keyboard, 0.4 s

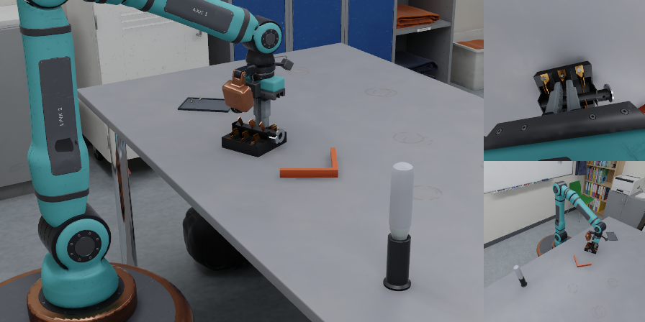R 27 712 1897, -1 100 0, 79 1 -62, 9. Base. Camera 764, -1 40 92, 100 3 0

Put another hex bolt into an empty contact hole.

> r13 w1
